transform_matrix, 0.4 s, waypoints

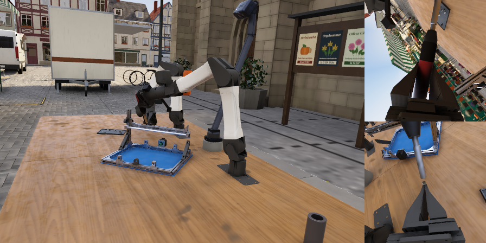R 257 -277 79, 27 77 -57, 91 -41 -12, 2. L 320 -181 204, 55 -80 -24, 53 56 -64, 31. Camera 655 1112 408, -39 -90 -21, -92 39 5
right matrix: 0.324 0.906 0.271 0.257 0.489 -0.406 0.772 -0.277 0.810 -0.118 -0.575 0.079; gripper: 0.002
left matrix: -0.641 0.535 0.550 0.320 -0.224 0.555 -0.801 -0.181 -0.734 -0.637 -0.236 0.204; gripper: 0.031

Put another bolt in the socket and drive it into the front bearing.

right matrix: 0.322 0.908 0.268 0.260 0.488 -0.402 0.774 -0.273 0.811 -0.119 -0.573 0.086; gripper: 0.000
left gripper: 0.021
